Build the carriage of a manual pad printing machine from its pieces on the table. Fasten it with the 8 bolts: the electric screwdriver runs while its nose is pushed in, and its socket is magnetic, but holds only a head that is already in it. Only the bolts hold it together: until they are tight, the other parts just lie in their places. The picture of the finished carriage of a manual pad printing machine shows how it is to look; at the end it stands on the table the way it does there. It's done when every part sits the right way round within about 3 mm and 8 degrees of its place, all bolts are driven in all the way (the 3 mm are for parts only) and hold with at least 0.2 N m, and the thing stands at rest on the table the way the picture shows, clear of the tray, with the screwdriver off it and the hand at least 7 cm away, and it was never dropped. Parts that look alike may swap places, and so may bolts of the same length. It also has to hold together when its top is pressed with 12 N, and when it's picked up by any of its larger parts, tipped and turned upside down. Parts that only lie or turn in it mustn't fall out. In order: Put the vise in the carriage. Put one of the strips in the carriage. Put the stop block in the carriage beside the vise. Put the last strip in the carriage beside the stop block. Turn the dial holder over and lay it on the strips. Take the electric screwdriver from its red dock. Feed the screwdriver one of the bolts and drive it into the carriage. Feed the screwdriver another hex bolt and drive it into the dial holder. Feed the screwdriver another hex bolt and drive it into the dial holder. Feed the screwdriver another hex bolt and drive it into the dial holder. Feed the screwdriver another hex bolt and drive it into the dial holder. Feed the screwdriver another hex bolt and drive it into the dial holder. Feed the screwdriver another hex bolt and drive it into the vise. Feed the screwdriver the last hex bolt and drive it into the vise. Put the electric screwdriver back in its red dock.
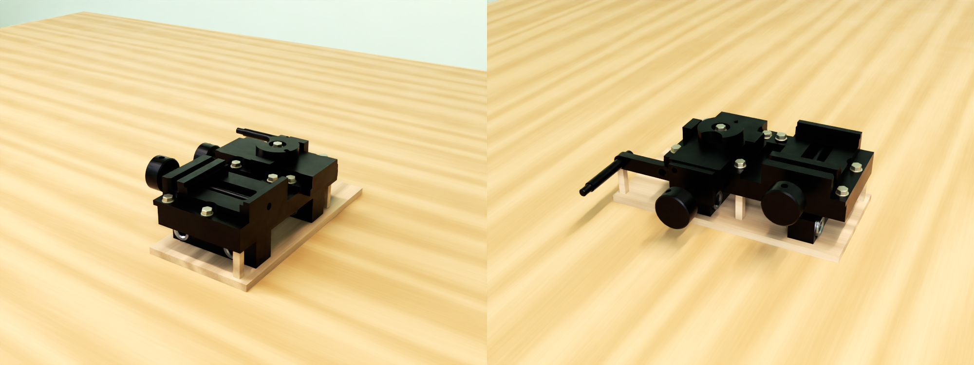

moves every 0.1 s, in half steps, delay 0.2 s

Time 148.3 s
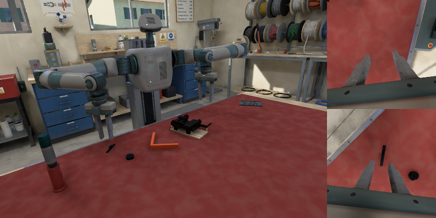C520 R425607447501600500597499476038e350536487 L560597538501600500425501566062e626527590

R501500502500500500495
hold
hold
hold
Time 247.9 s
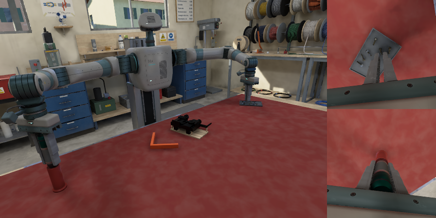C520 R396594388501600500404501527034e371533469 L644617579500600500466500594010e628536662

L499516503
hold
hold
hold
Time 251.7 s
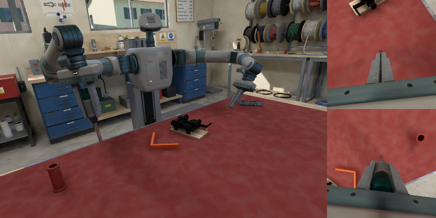C520 R434562409510600500401510506034e374526468 L591604517443578475460500592003e633542619

R615500571503482490500 L420474401487496530500
R613498572501482491500 L431476414488496526500
R614496574500482489500 L445482437490496520500
R611494573500482489500e548496479 L464486460492498513500
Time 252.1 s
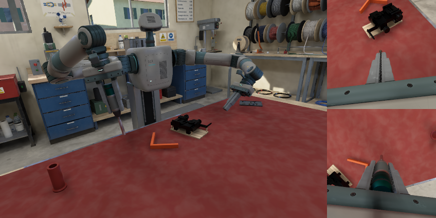C520 R452562420515599502401515497034e378526465 L577600499430564469460500591003e631547605

R613494572500482489500 L482492481
R612494570500484489500
R613496572500482489500
R613496572502482489500
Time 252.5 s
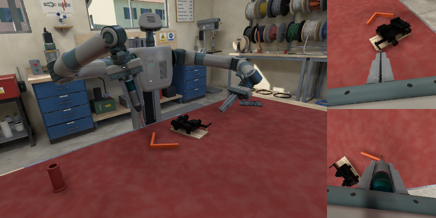C520 R471562431520598504403520487034e385526462 L570597491424556466458500591003e629551598

R611496573503482490500e573498478 L499498503
R611496571501484491500
R611496571499484492500
R611494571500484489500
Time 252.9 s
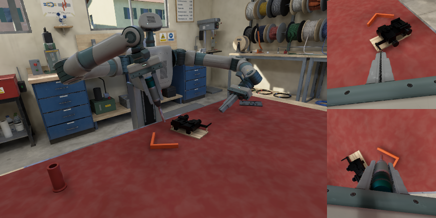C520 R490562442525597507406526477034e396526458 L569597490424556465458500591003e628552598

R610494569500482489500
R608496570500482489500e586500486
R607496568500482489500
R608496570500484489500
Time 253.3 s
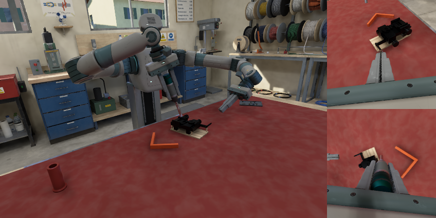C520 R509562453529595509410530468034e410525455 L569597490424556466458500591003e629552598

R608496570500484489500
R611494571500484489500
R608492570498482490500e601498504
R608494570498482490500
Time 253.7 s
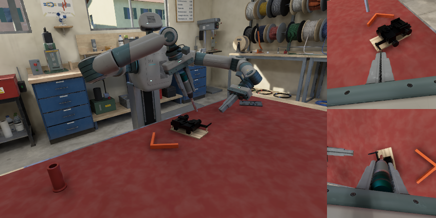C520 R527562464533594512415535460034e425525453 L569597490424556465458500591003e628551598

R603494567499484492500
R594500562501486491500
R578512551500488494500
R558522537500492494500
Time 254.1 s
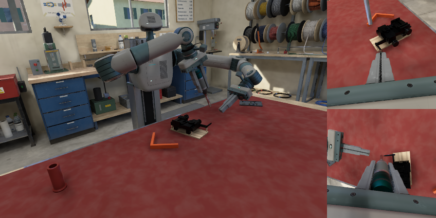C520 R546562475536592516422539451034e441525454 L570597490424556466458500591003e628552598

R536524523
R517518513
hold
R499502503
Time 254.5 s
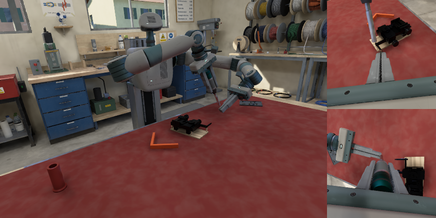C520 R558565482538591518426541447034e452527455 L570597490424555465458500591003e629551598

hold
hold
R498496501
hold
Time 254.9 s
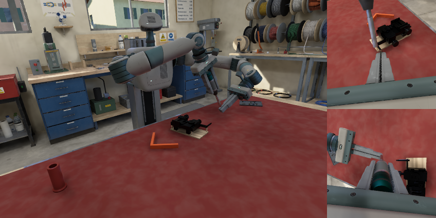C520 R559567483538591518426541447034e452528456 L570597490424555465458500591003e629551598

hold
hold
hold
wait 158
R495498504
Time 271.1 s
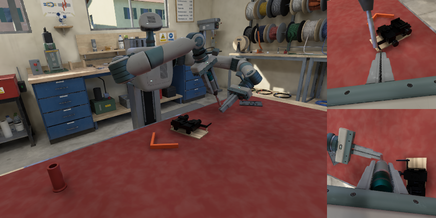C520 R559567483538591518426541447034e452528456 L570597490424555465458500591003e628551598

R495500508
R494506513
R495512517
R497514514
R500514511
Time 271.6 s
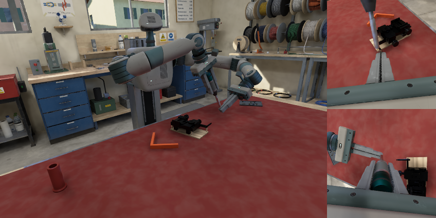C520 R558567484538591518426541447034e452529455 L570597490424555465458500591003e628551598

R498508507 L498496501
R496504508
R498500507
R500498506
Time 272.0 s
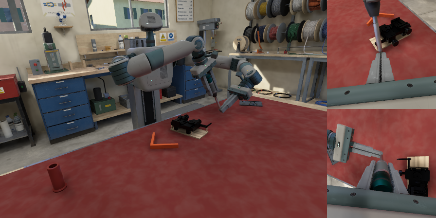C520 R558570485538591518426541447034e452530455 L570598491424556466458500591003e629551598

R503498503
R504498499
R503500497e503500501
R498502494
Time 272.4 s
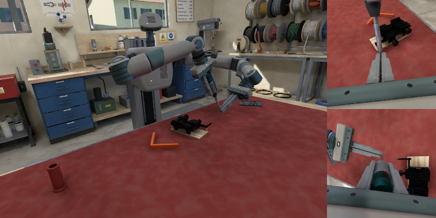C520 R559570486538591517426541447034e453530455 L570598491425556466459500591003e628551598

R495502498
R492502501
R493502505
R495502508
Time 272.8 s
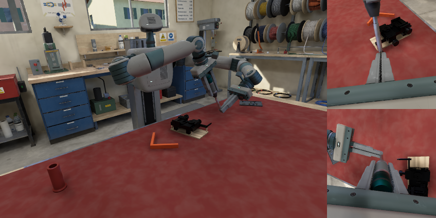C520 R559570485538591519426542447034e452530455 L570598490425556465458500591003e629552598

R498500507506514504500
R504498505519542510500
R504498501531568514500
R504500499538588518500
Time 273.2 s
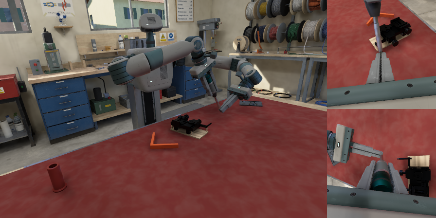C520 R558570486539590517424542451034e452530455 L570598491425556466459500591003e629552598

R500502500543598519500
R499502503544604520500
R497502503544604520500
R499502504542602521500
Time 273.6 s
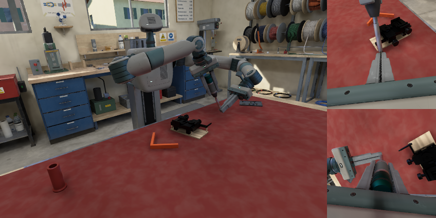C520 R559570485538591518408538502034e452529456 L570598490425556466458500591003e629552598

R501500502536584517500e503490501
R501500502
R499500503510524505500 L498496501
hold
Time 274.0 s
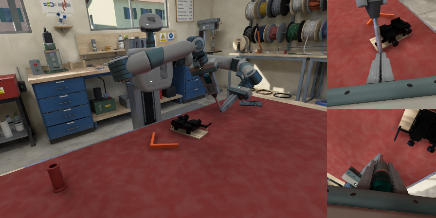C520 R559570486538591518421522558034e452527456 L570597490424556466458500591003e629552598

R499500503500502500500
hold
hold
hold
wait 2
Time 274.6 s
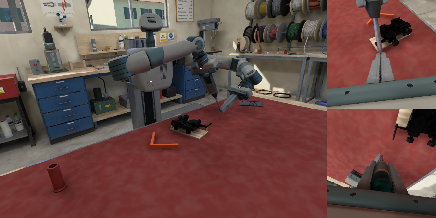C520 R559570486538591518425520563034e452526456 L570598490425556466458500591003e629552598

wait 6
L496496501500500500515
L496496501500500500513
hold
hold
R496492499 L501498502
R493484498 L509492507
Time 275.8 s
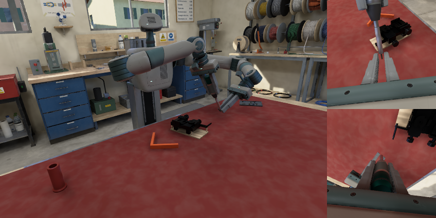C520 R559571486538591518425520563034e452527456 L570597490425556466458500591016e629552598

R486474497500498500500 L523484517499500498500
R475462494498492501500 L544480535499502492500
R461456493494484502500 L561482557499506485500e513470542
R453466494491472505500 L571496579499510475500
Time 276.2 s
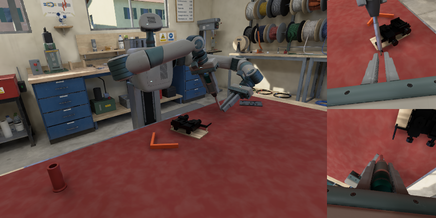C520 R559569485538591518424520563034e452526456 L571596491425556466458500591016e629551599

R448482497488464507500 L574510594500514466500
R447498500486458509500 L575518603501516461500
R445502501486454507500 L576520604502518459500
R445504501484454510500 L576518604503518461500
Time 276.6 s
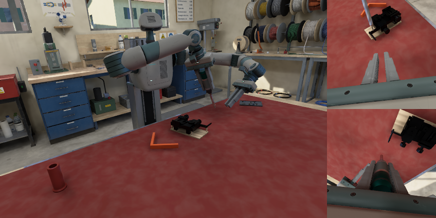C520 R551564484533593519415520548034e448522455 L584596504432566469464507593016e632546609

R445504501484454510500 L575518603503520461500e506466564
R447504500484454510500 L575520603505520460500
R447504500486452509500 L576520604505520460500
R446506498486452509500 L576520604507520461500
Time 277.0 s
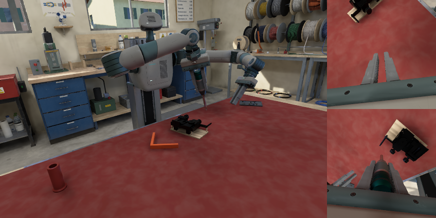C520 R542565484523596518404519522034e446522455 L597599521446580476476513596016e634541622

R446506498486454509500 L578518606507522461505
R446504498484454508500 L578516604508522463500
R446504496484454508500 L577516606508522463500
R446502496484454508500 L574514605511522464500
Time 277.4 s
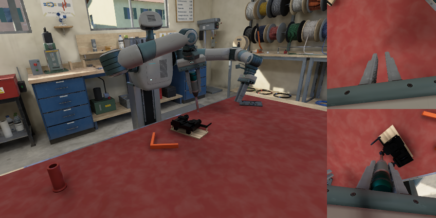C520 R535567484514598515401515497034e445521455 L609603537461590482489514598021e634536634

R448504497486454509500 L577514606511522464500
R448504497486454509500 L578514606512524464500
R448508497486456509500 L576516604513522466504
R452516496486458507500 L569526592512520468500
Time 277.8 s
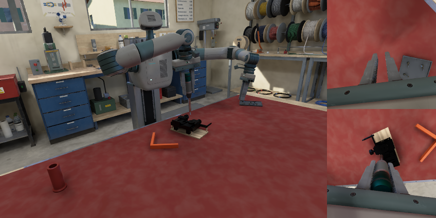C520 R526568484507599509405509470034e442520454 L622606554478597491504511599021e633535645

R459526498489466506500 L555534576509516473497
R472530499493478505500 L537538548507512483500
R485526499497488503500 L518534526
hold
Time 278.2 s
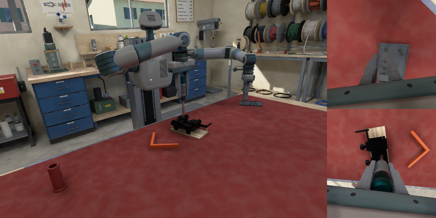C520 R518571483501600502415502447034e440521454 L635610570496600498517503599022e630535656

L501508502501500497500
hold
hold
hold
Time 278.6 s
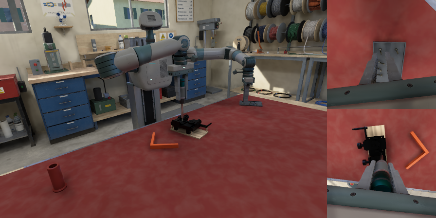C520 R517575483499600501418500443034e439523454 L638615573500600500520500598022e630536657

hold
hold
hold
hold
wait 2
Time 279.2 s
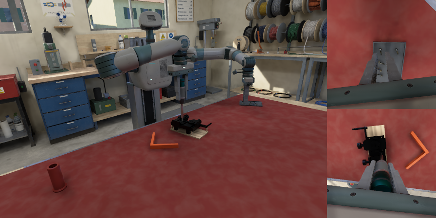C520 R517575483499600501418500443034e439523454 L637615573500600500520500598022e630536657

hold
hold
hold
hold
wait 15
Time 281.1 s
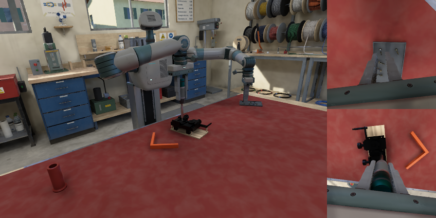C520 R517575483499600501418500443034e439523454 L637615573500600500520500598022e630536657

hold
hold
hold
hold
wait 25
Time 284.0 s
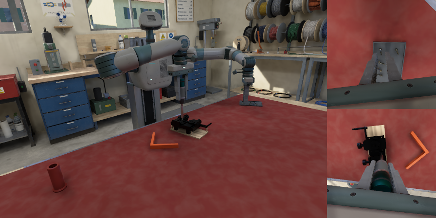C520 R517575483499600501418500443034e439523454 L637615573500600500520500598022e630536657

hold
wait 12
L498498501500500500493
R498502501 L498502501
R498510501 L498512501500500500495
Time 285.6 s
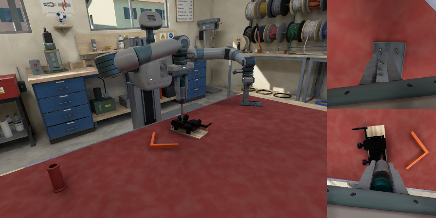C520 R517575483499600501418500443034e439523454 L637615573500600500520500598022e630536657

R498516501 L497520499
R498518501 L497526499
R499512498 L498524501
R501506497 L498520501
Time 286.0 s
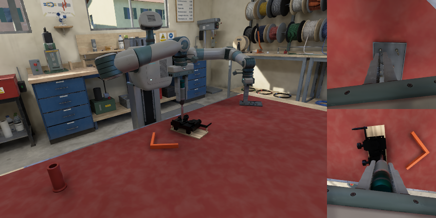C520 R517576483499600501418499443034e439524454 L638616573500600500520500598009e630537657

L498512501
R503504503 L498506501500502500491
R500504506
R496502508
